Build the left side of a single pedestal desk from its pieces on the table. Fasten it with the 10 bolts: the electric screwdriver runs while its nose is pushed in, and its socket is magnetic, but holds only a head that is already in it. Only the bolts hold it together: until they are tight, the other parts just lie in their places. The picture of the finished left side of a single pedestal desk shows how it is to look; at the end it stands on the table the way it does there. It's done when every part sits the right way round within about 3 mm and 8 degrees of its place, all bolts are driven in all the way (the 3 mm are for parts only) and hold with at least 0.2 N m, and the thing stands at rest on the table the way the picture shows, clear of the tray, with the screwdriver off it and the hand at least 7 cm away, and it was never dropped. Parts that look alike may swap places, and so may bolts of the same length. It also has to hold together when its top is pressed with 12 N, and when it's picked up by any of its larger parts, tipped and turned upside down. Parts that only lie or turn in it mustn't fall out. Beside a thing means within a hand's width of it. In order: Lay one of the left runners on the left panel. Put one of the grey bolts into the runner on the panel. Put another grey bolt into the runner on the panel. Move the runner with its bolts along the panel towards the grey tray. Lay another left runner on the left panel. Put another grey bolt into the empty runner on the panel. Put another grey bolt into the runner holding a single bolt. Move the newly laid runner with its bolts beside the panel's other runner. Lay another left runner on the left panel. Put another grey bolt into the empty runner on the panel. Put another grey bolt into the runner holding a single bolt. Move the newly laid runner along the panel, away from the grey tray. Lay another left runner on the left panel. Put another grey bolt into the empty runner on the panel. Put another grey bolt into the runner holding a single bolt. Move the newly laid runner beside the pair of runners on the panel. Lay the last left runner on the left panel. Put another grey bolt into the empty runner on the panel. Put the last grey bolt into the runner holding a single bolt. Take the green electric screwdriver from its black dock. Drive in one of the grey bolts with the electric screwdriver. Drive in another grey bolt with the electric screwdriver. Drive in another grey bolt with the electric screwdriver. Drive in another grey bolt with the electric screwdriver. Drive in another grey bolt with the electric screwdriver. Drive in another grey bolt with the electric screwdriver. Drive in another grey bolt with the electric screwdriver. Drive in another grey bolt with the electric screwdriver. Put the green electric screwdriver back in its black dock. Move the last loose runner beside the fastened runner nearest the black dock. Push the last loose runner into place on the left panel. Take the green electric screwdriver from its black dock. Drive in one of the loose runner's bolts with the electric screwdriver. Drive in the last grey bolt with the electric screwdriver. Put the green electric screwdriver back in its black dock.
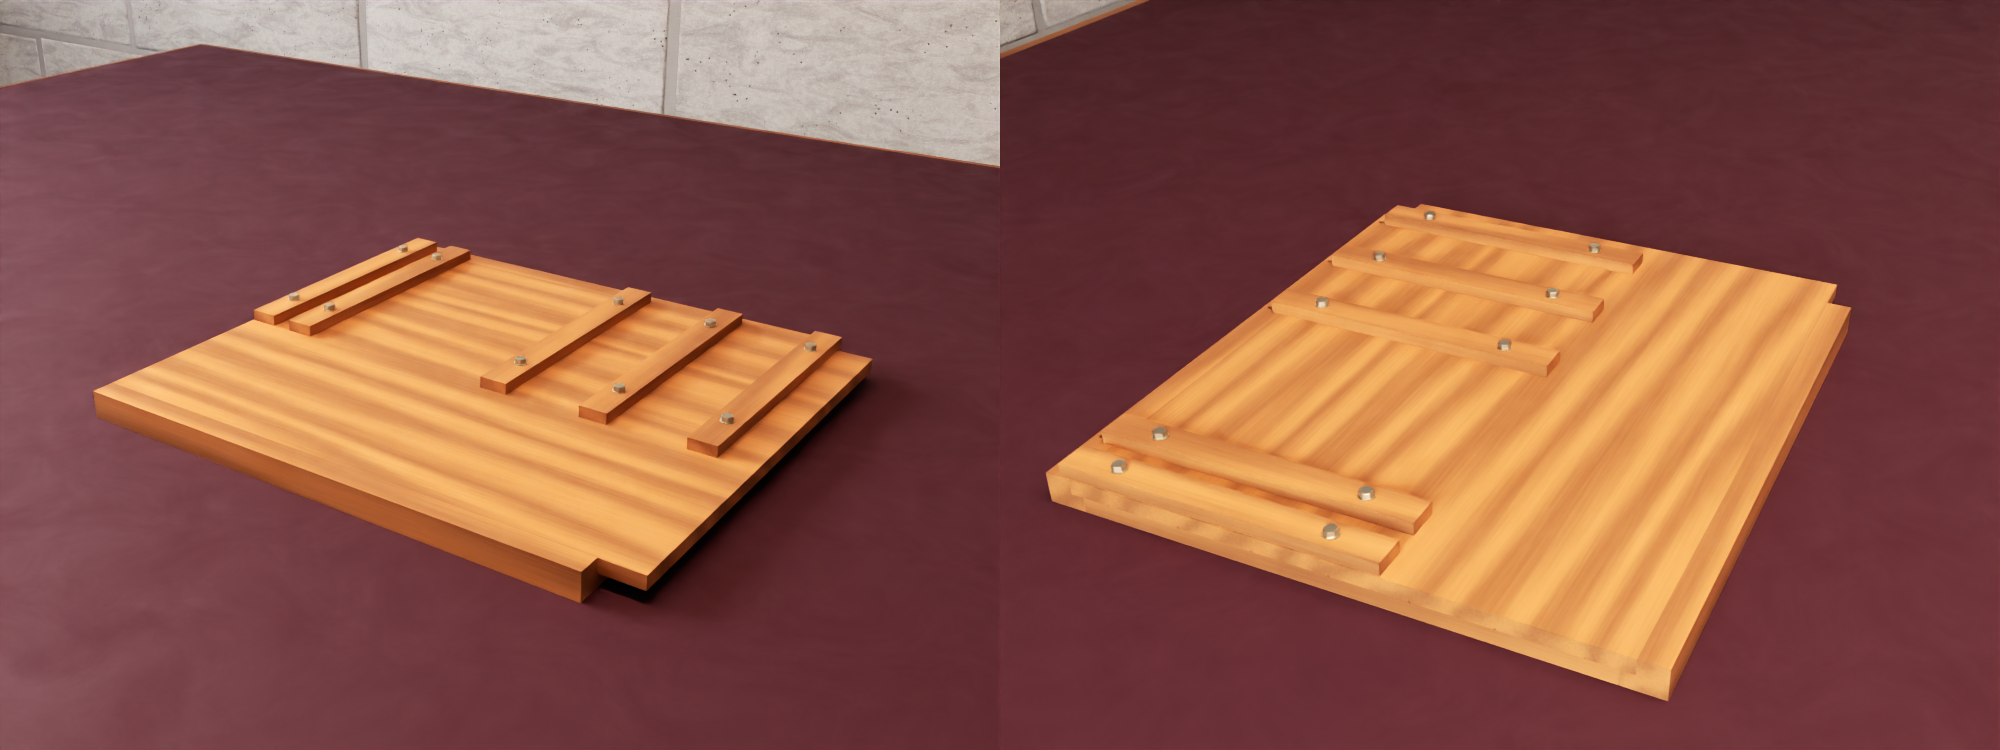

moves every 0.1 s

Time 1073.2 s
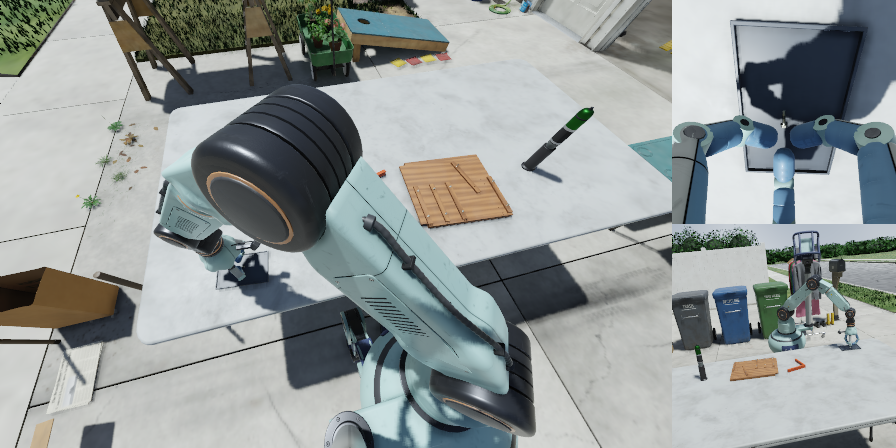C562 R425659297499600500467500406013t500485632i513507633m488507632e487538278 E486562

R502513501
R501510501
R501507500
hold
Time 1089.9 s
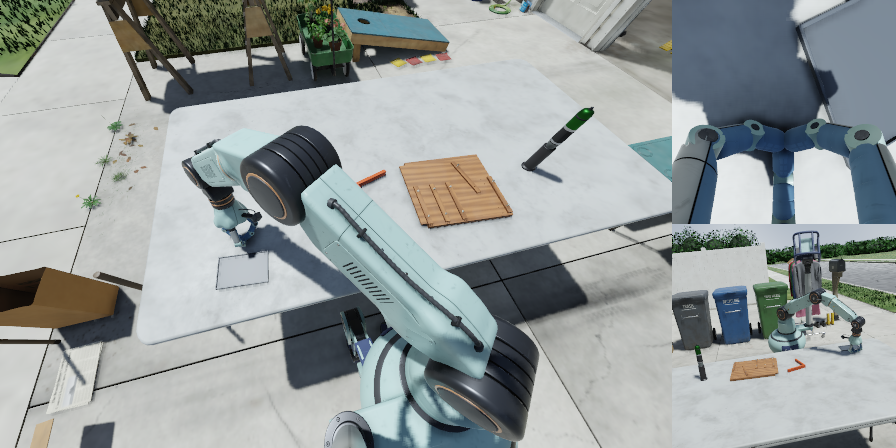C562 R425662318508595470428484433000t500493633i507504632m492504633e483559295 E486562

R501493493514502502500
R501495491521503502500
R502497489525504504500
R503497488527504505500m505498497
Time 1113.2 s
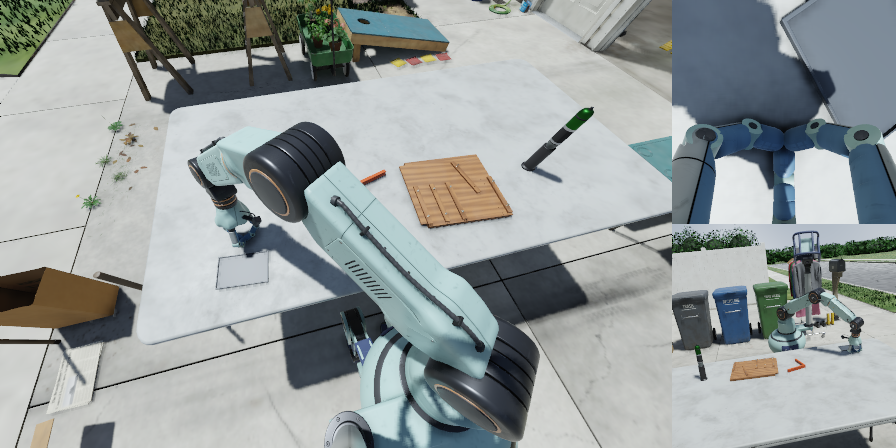C562 R424663319503595468419483443001t500492634i507504633m492505633e484560297 E486562

Rt500502498i498499498m503498498
Rt500503496i497498496m505497495
hold
Rt500504498i497498499m505497497
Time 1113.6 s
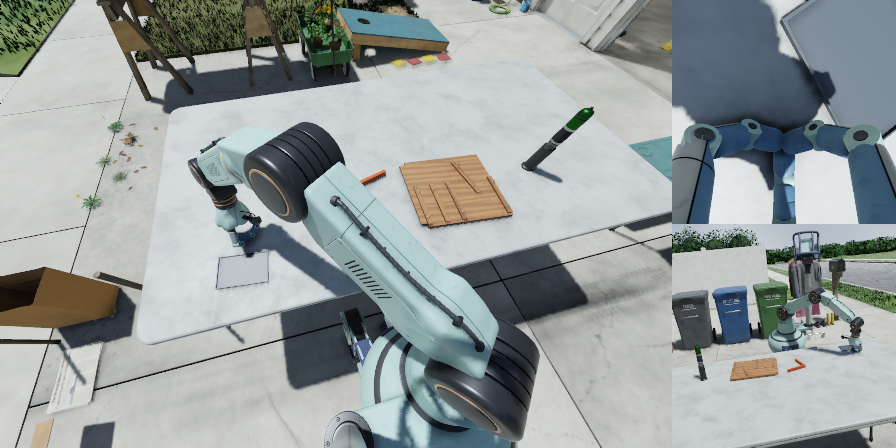C562 R424664318503595468419483443000t500491632i506503631m492505632e484560297 E486562

Ri498498500
hold
Rt500504497
hold
Rm505496496
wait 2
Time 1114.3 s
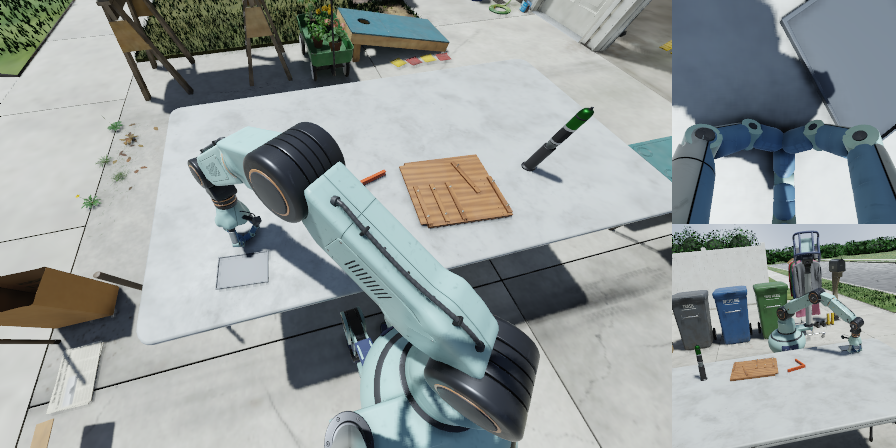C562 R424663319503595468419483443000t500491633i506503631m492505632e484560297 E486562

hold
Rt500505497i499499500
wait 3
R500501499
R500500499
R500498499t500505496
R500496499501500500500
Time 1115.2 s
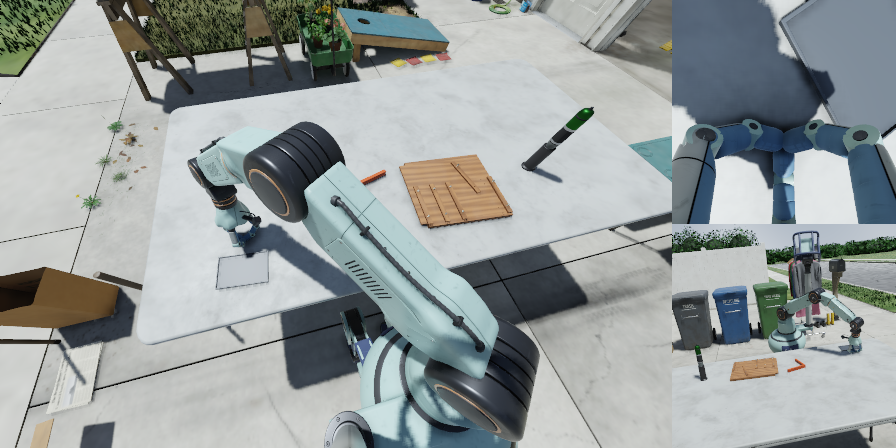C562 R424663318503595467419483443000t500492633i506503632m492504632e484559297 E486562

R500494498505500500500
R501493496511500501500
R502494492518499502500i498498499
R502496490524499503500
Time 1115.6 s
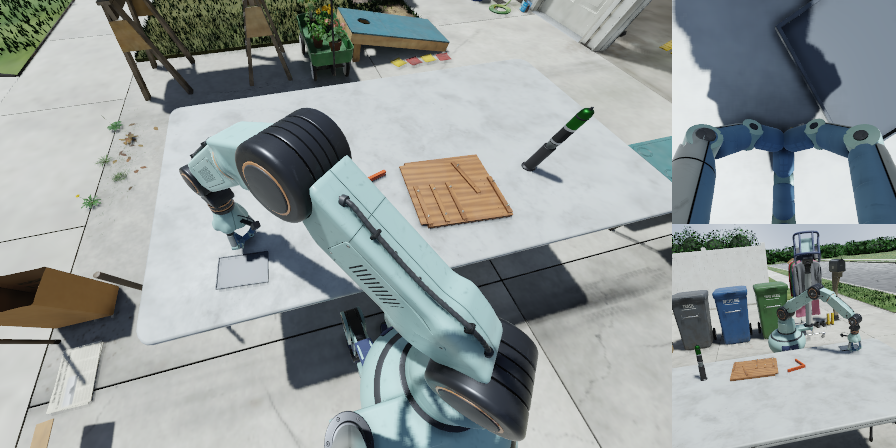C562 R425661317502599483420491441000t500492633i507504633m492504632e486550291 E486562

R502497489527499503500
R502497488527499503500
R502498488524499503500
R501500489521499502500
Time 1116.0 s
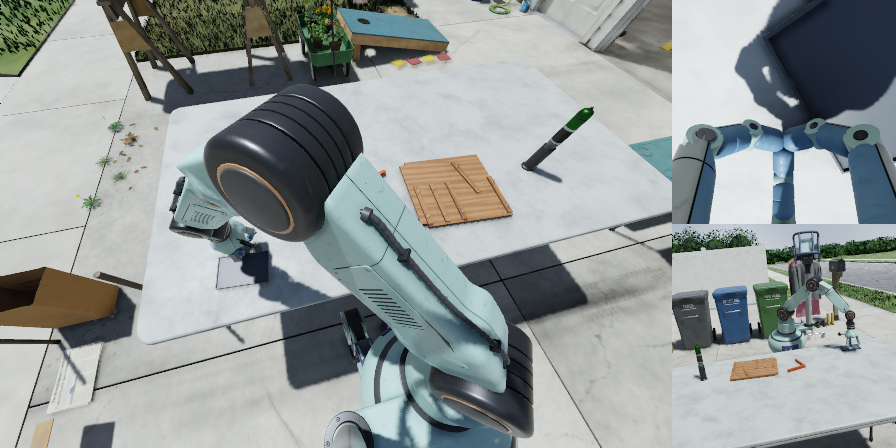C562 R426660313496598521421510439000t500492633i507503633m493504632e488539280 E486562

R500502491513499501500
R500503492
R501502494498500500500
R501500495495500499500
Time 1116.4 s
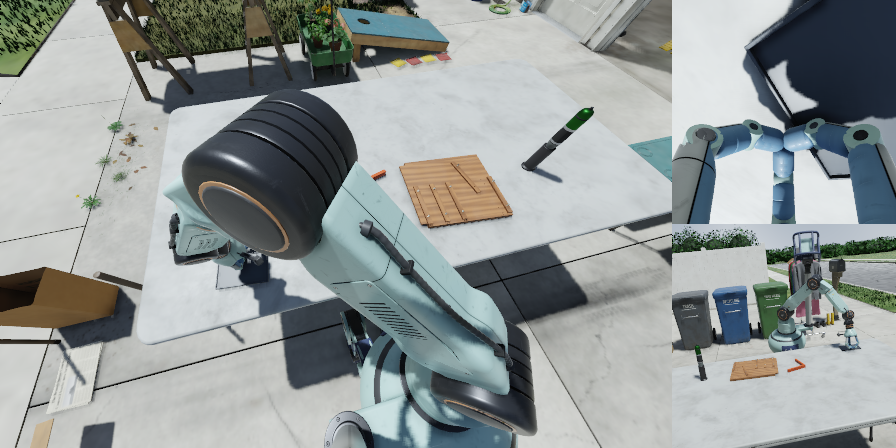C562 R426661309495595531422515440000t500492633i507503633m493504632e487537276 E486562

R501499496495500499500
R501499496495500499500
R500499498498500500500i497498498
R500498502502500501500
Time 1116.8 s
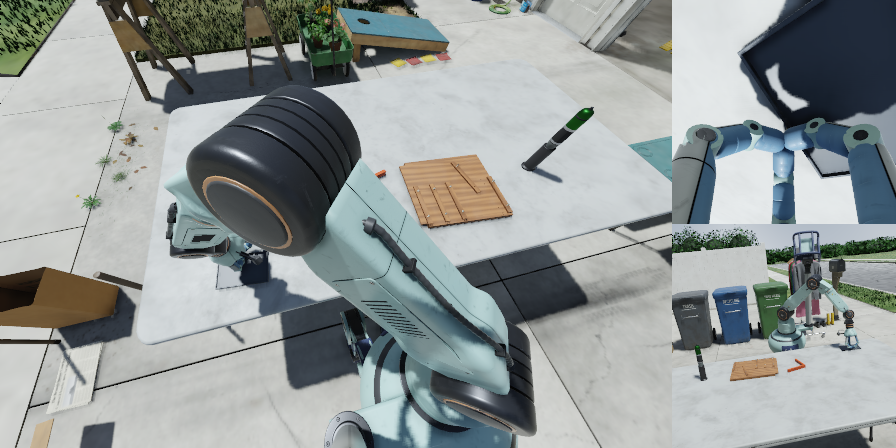C562 R426660308496597525422513439000t500492632i507504633m493504632e487537277 E486562

R500496505506501501500
R499494507509501501500m504498497
R499495505507500501500
hold
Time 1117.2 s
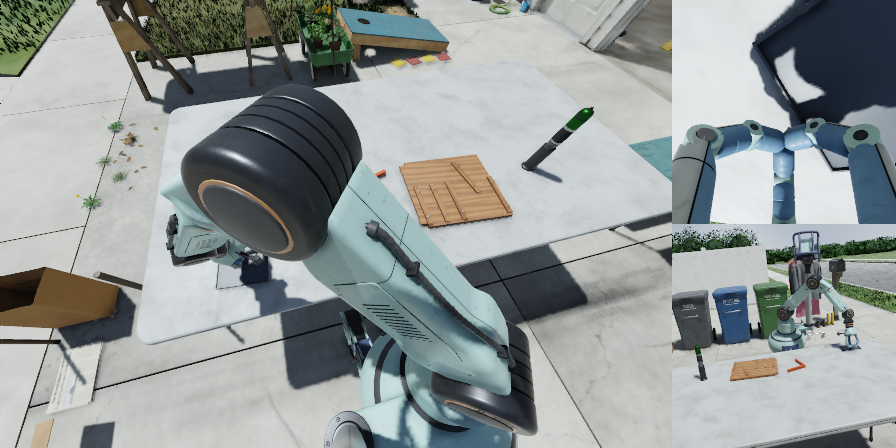C562 R426658310495594534421517441000t500493632i507504633m493504632e487536275 E486562

Ri496497497
hold
hold
hold
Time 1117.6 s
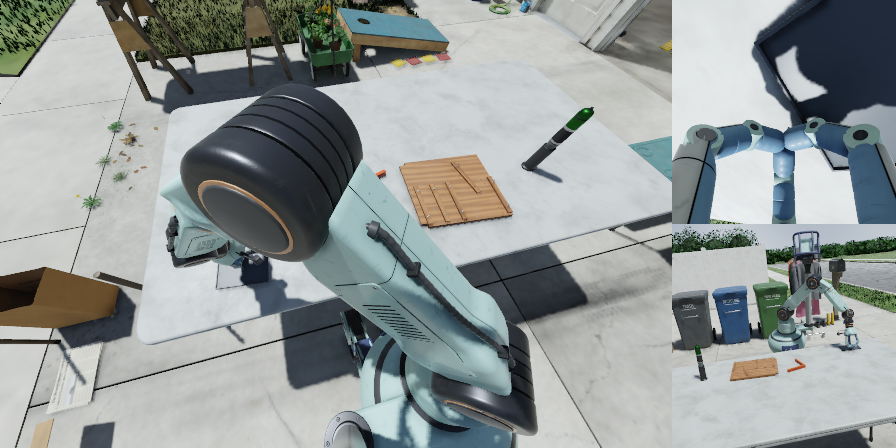C562 R426658310494594535421517441000t500493632i507503633m493504632e487536275 E486562

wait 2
Ri496498497
Rt500503498
R500499500
R500496500
R502493501
